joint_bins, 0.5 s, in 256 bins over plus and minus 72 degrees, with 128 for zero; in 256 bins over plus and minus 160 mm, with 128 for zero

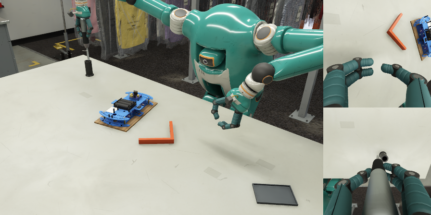R joints 95 113 -61 77 105 -102 79, 411 -611 247, -1 -1 -100, 6 -100 1, 21, tips 0 -18 144, 12 21 146, -12 18 145. L joints 70 102 -53 122 -72 44 -64, 469 264 94, 27 -47 -84, -20 -88 43, 14, tips 0 17 129, 12 -15 131, -12 -15 131. Torso joints 380. Base. Camera 1273 739 651, -64 -60 -48, -68 73 0

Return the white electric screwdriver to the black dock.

126 131 127 118 128 128 119 11 128 128 128 128 128 128 128 128 128 128 128 128 128 128 128 128 29 128 128 128 128 128 128 128 128 128 128 128 128 128
